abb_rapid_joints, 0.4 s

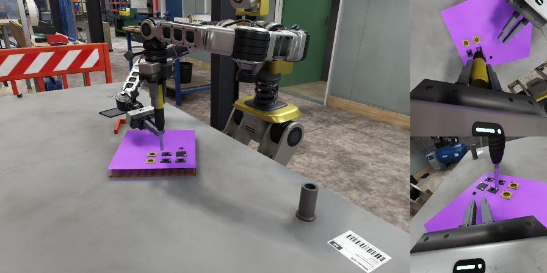R joints 65 37 -95 80 -25 53 -105, 418 -15 76, -24 91 -33, 97 25 0, 12. L joints 96 25 -88 93 -85 95 7, 454 74 214, 0 0 -100, -87 -50 0, 30. Torso joints 375. Base. Camera 836 921 485, -50 -77 -39, -84 55 0
T_ROB_R: MoveAbsJ [65.4,37.1,-95.5,80.2,-24.6,53.1,-104.7], vmax, fine, tool0;
T_ROB_R: g_MoveTo 12.4;
T_ROB_L: MoveAbsJ [95.8,25.4,-87.5,92.6,-84.6,94.7,7.4], vmax, fine, tool0;
T_ROB_L: g_MoveTo 30.2;
Set_torso [374.9];
Set_base [0.0,0.0,0.0];

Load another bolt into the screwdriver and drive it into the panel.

T_ROB_R: MoveAbsJ [66.6,38.4,-96.6,81.0,-25.2,53.5,-102.2], vmax, fine, tool0;
T_ROB_R: g_MoveTo 18.9;
T_ROB_L: MoveAbsJ [95.7,25.4,-87.6,92.8,-84.6,94.6,7.7], vmax, fine, tool0;
T_ROB_L: g_MoveTo 20.5;
Set_base [-0.2,0.0,0.0];
